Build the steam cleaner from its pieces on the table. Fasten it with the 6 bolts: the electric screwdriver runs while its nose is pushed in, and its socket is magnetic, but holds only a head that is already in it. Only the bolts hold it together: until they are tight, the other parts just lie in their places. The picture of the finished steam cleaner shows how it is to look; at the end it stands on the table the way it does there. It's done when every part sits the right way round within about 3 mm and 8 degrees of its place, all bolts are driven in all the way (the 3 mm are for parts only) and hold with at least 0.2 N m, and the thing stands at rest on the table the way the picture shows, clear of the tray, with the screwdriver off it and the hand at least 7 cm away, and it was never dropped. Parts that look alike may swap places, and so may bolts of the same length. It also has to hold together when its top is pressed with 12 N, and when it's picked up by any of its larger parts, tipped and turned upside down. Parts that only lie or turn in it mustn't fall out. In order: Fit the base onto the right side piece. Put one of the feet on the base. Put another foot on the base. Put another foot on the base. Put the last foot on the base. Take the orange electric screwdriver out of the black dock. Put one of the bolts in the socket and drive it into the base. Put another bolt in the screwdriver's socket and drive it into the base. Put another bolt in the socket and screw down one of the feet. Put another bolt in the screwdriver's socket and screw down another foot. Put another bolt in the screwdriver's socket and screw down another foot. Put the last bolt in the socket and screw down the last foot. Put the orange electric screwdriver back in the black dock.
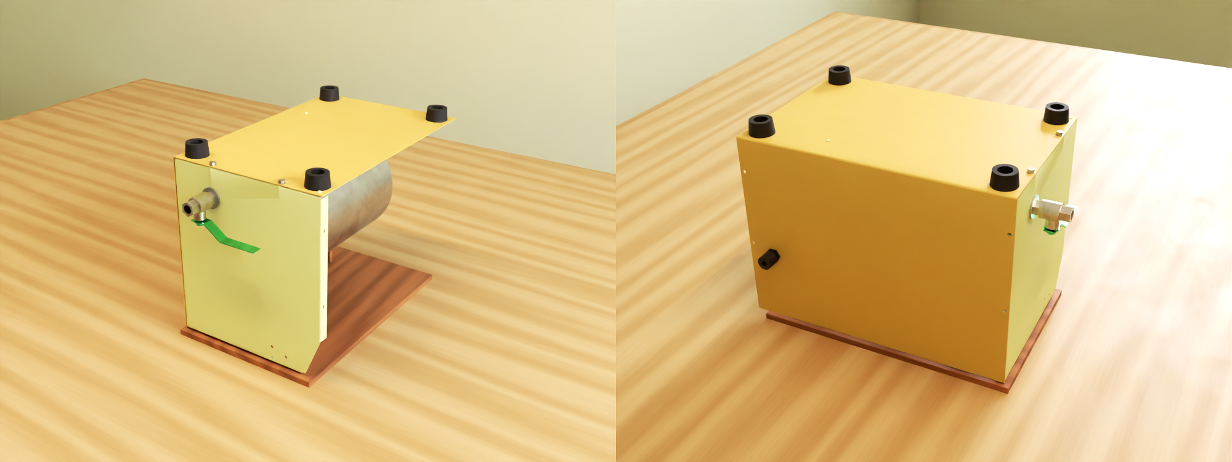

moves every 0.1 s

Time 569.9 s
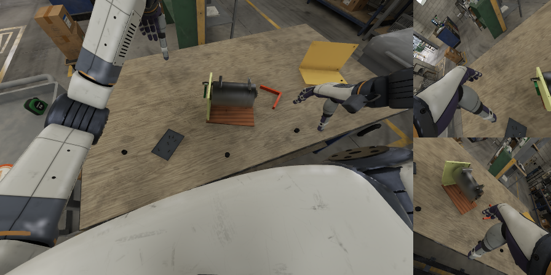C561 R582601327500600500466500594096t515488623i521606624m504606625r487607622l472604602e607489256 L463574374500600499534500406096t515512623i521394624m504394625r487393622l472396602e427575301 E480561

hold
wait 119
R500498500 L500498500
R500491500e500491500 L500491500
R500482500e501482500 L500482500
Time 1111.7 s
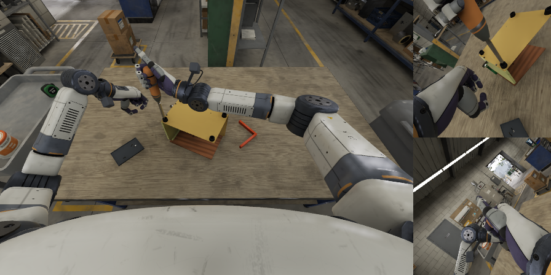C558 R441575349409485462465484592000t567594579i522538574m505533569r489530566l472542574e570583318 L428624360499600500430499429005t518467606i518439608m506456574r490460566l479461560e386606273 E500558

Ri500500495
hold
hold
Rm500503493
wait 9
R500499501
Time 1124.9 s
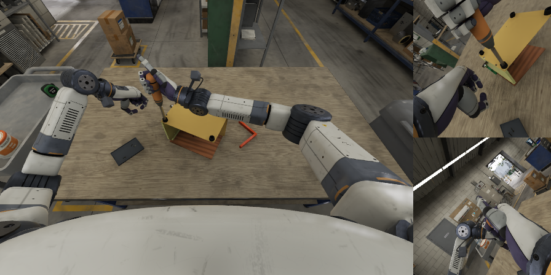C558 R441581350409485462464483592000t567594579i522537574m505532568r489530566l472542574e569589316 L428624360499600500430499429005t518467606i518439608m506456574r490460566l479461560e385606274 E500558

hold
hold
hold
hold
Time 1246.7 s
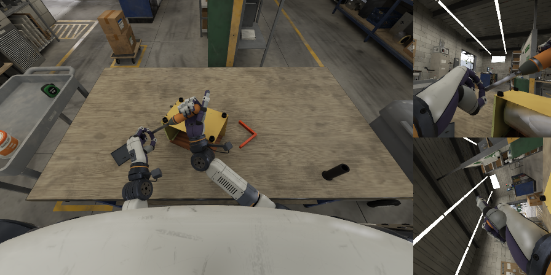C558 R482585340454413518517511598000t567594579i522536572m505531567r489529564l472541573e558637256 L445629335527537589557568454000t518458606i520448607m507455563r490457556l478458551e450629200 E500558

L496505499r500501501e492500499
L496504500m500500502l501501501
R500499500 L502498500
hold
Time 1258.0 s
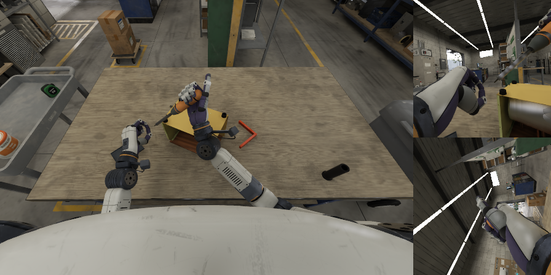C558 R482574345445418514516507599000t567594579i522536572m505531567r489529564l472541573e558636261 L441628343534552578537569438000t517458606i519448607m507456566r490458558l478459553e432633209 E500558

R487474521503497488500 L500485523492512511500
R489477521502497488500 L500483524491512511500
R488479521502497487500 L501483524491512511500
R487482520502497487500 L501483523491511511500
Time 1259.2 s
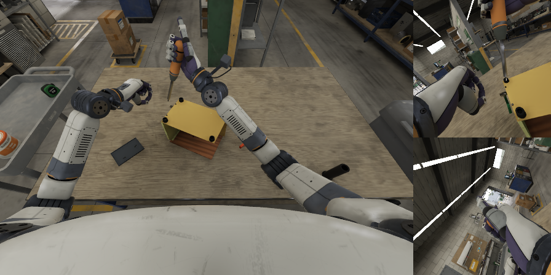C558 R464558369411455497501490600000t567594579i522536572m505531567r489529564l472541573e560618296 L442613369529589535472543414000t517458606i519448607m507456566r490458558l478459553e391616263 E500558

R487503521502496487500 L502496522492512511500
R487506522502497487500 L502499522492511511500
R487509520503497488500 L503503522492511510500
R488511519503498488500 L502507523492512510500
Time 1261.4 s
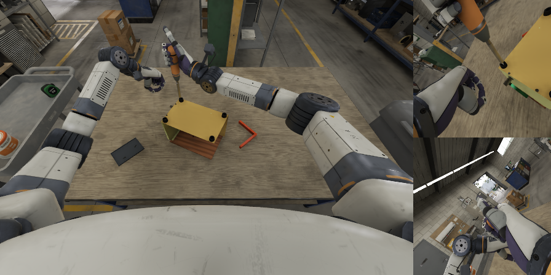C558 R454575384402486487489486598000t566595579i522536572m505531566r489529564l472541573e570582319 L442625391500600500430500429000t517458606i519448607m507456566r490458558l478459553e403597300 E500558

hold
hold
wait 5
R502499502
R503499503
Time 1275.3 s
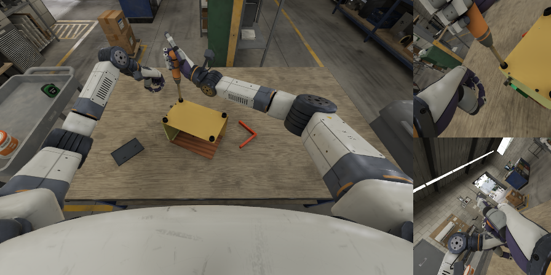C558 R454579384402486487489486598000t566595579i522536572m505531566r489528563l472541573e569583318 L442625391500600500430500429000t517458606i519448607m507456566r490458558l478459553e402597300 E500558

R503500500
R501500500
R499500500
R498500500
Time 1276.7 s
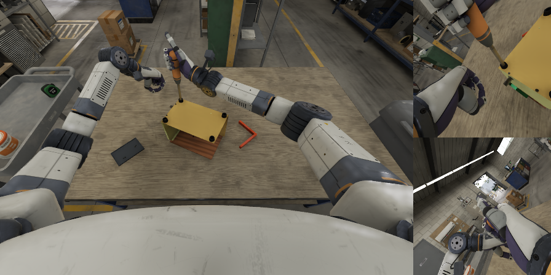C558 R455580384402486487489485598000t566595579i522536572m505531566r489528563l472541573e568588317 L442625391500600500430500429000t517458606i519448607m507456566r490458558l478459553e402597300 E500558

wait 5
R500501500
R500503500
R500504500
R500505500
hold
R500505501
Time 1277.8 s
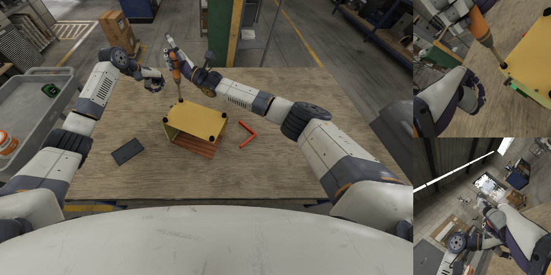C558 R454580384402486487489485598000t566595579i522536572m505531566r489528563l472541573e568588317 L442625391500600500430500429000t517458606i519448607m507456566r490458558l478459553e402597300 E500558

R500505501
hold
R500505501
hold
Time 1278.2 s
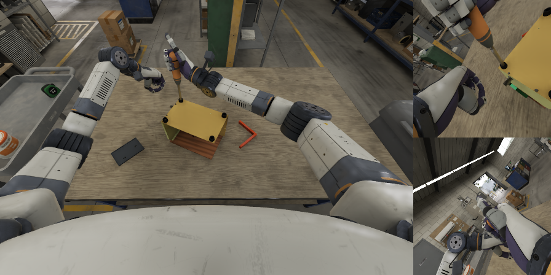C558 R454580384402486487489485598000t566595579i522536572m505531566r489528563l472541573e568588317 L442625391500600500430500429000t517458606i519448607m507456566r490458558l478459553e402597300 E500558

R500505501
R501505501499500501500
hold
R501506501
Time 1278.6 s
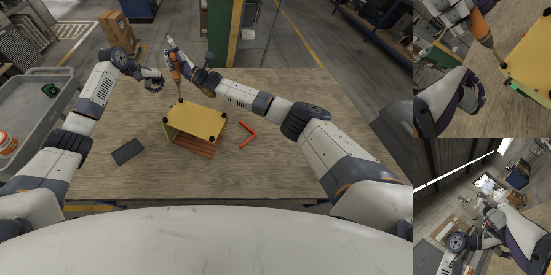C558 R454581384402486487489485598000t567595579i522536572m505531566r489528563l472541573e568588317 L442625391500600500430500429000t517458606i519448607m507456566r490458558l478459553e402597300 E500558

hold
hold
hold
R500505501
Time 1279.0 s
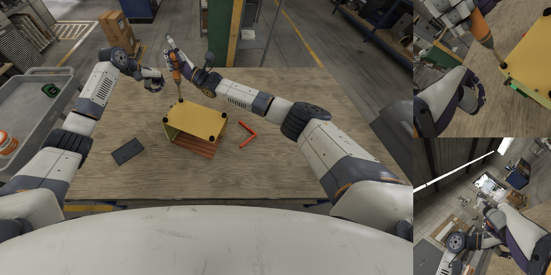C558 R455581384402486487489485598000t567595579i522536572m505531566r489528563l472541573e568588317 L442625391500600500430500429000t517458606i519448607m507456566r490458558l478459553e402597300 E500558

hold
hold
R500506501
hold
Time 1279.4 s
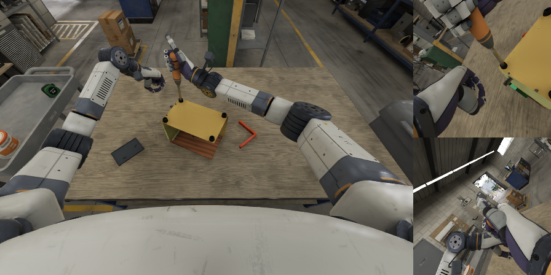C558 R454581384402486487489485598000t567595579i522536572m505531566r489528563l472541573e568588317 L442625391500600500430500429000t517458606i519448607m507456566r490458558l478459553e402597300 E500558

hold
hold
hold
hold
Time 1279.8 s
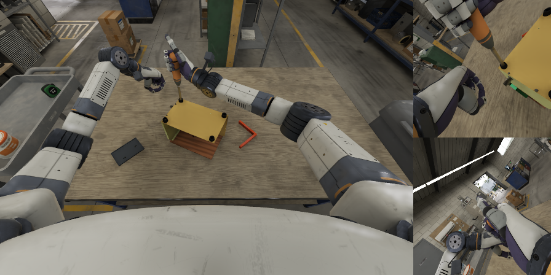C558 R454581384402486487489485598000t567595579i522536572m505531566r489528563l472541573e568588317 L442625391500600500430500429000t517458606i519448607m507456566r490458558l478459553e402597300 E500558

hold
R501506501
hold
hold
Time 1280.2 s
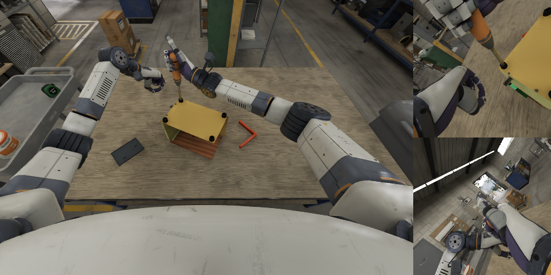C558 R454581384402486487489485598000t567595579i522536572m505531566r489528563l472541573e568588317 L442625391500600500430500429000t517458606i519448607m507456566r490458558l478459553e402597300 E500558

hold
R500506501
hold
hold
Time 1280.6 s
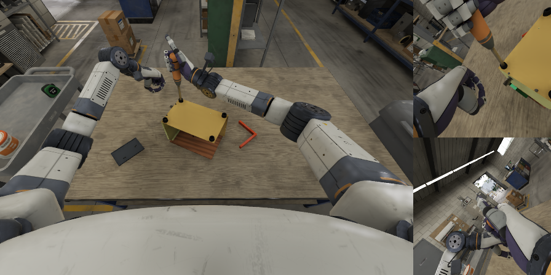C558 R454581384402486487489485598000t567595579i522536572m505531566r489528563l472541573e568588317 L442625391500600500430500429000t517458606i519448607m507456566r490458558l478459553e402597300 E500558

hold
hold
R500506501
hold
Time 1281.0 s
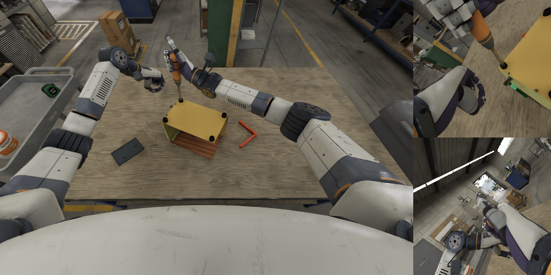C558 R454581384402486487489485598000t567595579i522536572m505531566r489528563l472541573e568588317 L442625391500600500430500429000t517458606i519448607m507456566r490458558l478459553e402597300 E500558

hold
hold
R501506501
hold
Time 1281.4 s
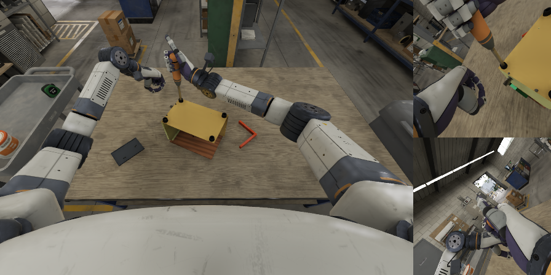C558 R454582384402486487489485598000t567595579i522536572m505531566r489528563l472541573e568588317 L442625391500600500430500429000t517458606i519448607m507456566r490458558l478459553e402597300 E500558

hold
R500506501
Ri500501495m500504493
R500506501499501501500r499503494l500500498
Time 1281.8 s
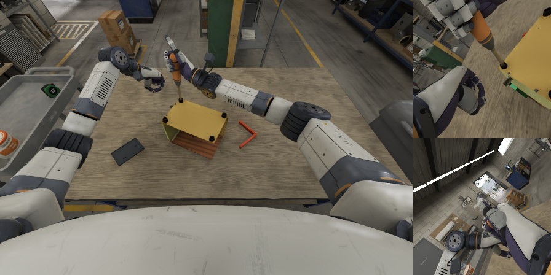C558 R454582384402486486489485598000t567595579i522535572m505531565r489528563l472541573e568588317 L442625391500600500430500429000t517458606i519448607m507456566r490458558l478459553e402597300 E500558

hold
hold
Rr500503494
hold
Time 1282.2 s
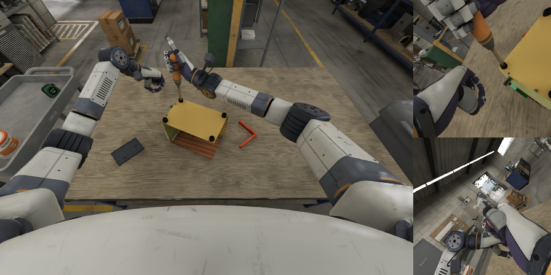C558 R454582384402486487489485598000t567595579i522535572m505531565r489528563l472541573e568589317 L442625391500600500430500429000t517458606i519448607m507456566r490458558l478459553e402597300 E500558

hold
Re497511495
hold
hold
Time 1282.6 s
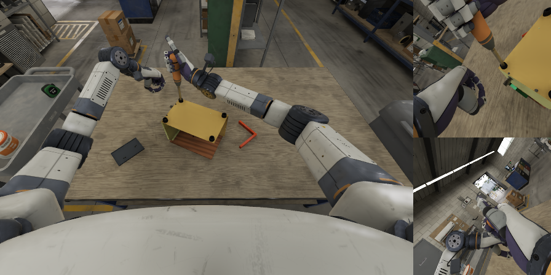C558 R454582384402486487489485598000t567595579i522535572m505531565r489528563l472541573e567591316 L442625391500600500430500429000t517458606i519448607m507456566r490458558l478459553e402597300 E500558

hold
hold
hold
hold
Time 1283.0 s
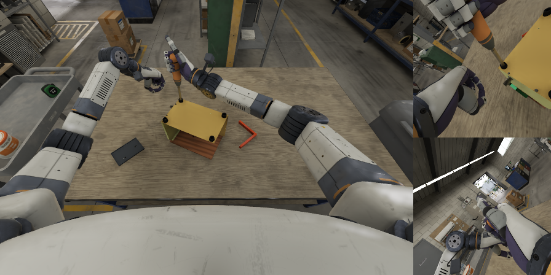C558 R454582384402486487489485598000t567595579i522535572m505531565r489528563l472541573e567591316 L442625391500600500430500429000t517458606i519448607m507456566r490458558l478459553e402597300 E500558

hold
hold
hold
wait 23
Lt501497498m500500501
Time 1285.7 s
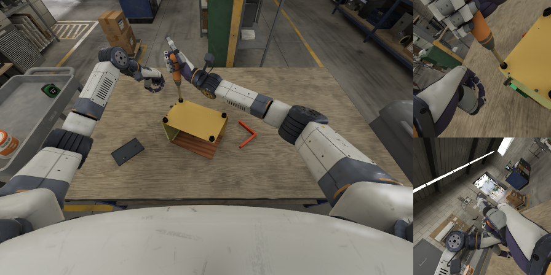C558 R454582384402486487489485598000t567595579i522535572m505531565r489528563l472541573e567591316 L442625391500600500430500429000t517458606i519448607m507456566r490458558l478459553e402597300 E500558

R500499502 L496506497500503500500t502491494i502508495r500501501l500500501
R500489502 L490514492500506500500t503485490i503513491
R499478498499500503500 L482523486500510499500t502488492i502511493m500501502r500501501
R498467492499499506500 L477529481500513499500t501495496i501505497m500502504r500501503l501502503
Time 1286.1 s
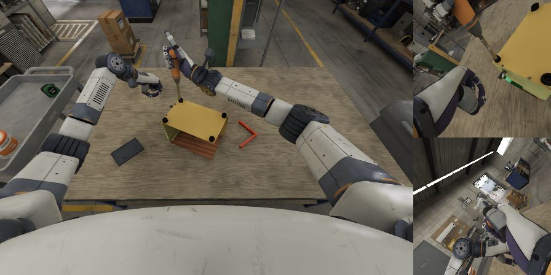C558 R454576383402483487489486598000t566595579i521535571m505531565r489528563l472541573e568590315 L438631386500600500423500436000t518458606i520448607m507456567r490459560l478459554e400599296 E500558

R496470481497499509500 L474533476500516499500t500504500i499496500m499500504r500502504l500501503
R494480472495499512500 L474535473500517499500t500503500i499497501m499500506r500502504l500500503
R492491467493498515500 L472537473500517499500t500507501i499493501r500501503l500500503
R493495467494498516500 L472537474501517499500t500504501i500497501m500500502r500499503
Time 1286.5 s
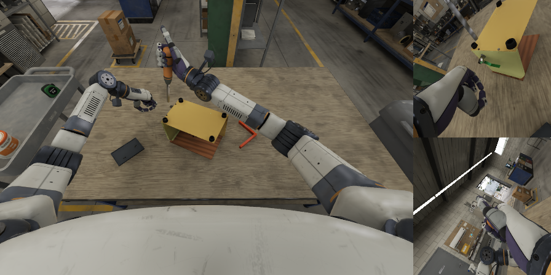C558 R452569373407466487489492599000t566595579i521535571m505531565r489528563l472541573e565601310 L427645376501600500411501455000t518463606i519443608m506457574r490461564l478460558e395603289 E500558

R493501468494498516500 L471536475501517499500t500505500i500496500m500500501
R493504468494498516500 L471536473500517499500
R493507469494498515500 L471535474500516500500t500502500i499498500
R493510469494498515500 L471535475500517500500
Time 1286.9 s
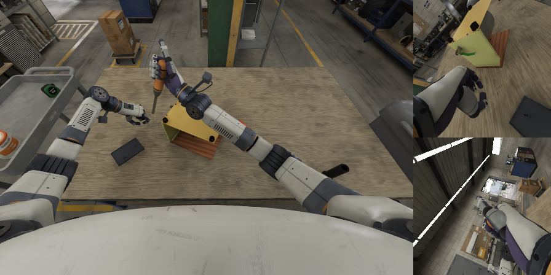C558 R450570361417446489488498599000t566595579i521535571m505531565r489528563l472541573e557616298 L416659366503600500403503477002t518466606i518440608m506457574r490460566l479461559e392605284 E500558

R493514470494498514500 L473533478500516499500
R493515474495498513500 L476530480500515499500
R494515477495498512500 L480527482500513500500
R495514480496498510500 L483523485500511500500
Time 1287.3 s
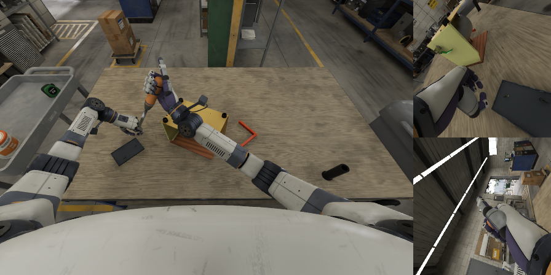C558 R448575351428431492486503599000t566595579i521535571m505531565r489528563l472541573e552624287 L406671358504600500400504497003t518466606i518440608m506457574r490460566l479461559e393605284 E500558

R496513483497499508500 L486518488500508500500
R497510487498499506500 L489514491500506500500
R498507492 L493509494500504500500
hold
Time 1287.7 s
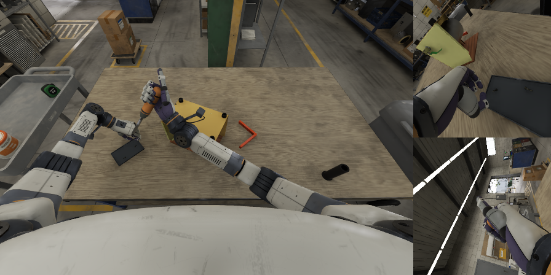C558 R447579346433426493485504599000t566595579i521535571m505531565r489528563l472541573e550627283 L403676355505600500400505504003t518466606i518440608m506457574r490460566l479461559e394605286 E500558

hold
hold
hold
hold
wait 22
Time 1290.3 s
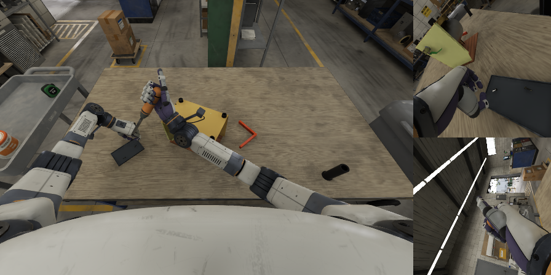C558 R447579347433426493485504599000t566595579i521535571m505531565r489528563l472541573e550627283 L402676355504600500400504504003t518466606i518440608m506457574r490460566l479461559e394605286 E500558

L500504497500501500500i500499500
L500511491
L500517488500502500500
L500518488
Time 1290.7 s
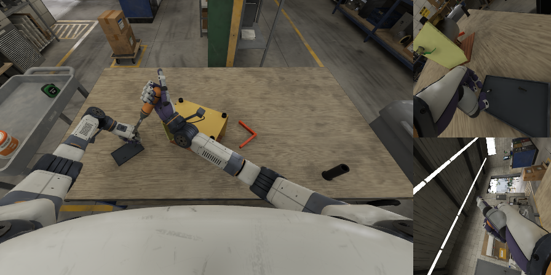C558 R447579347433426493485504599000t566595579i521535571m505531565r489528563l472541573e550627283 L402681352504600500400504506003t518466606i518440608m506457574r490460566l479461559e394606285 E500558

L500517492
L500514496
L500510499
hold
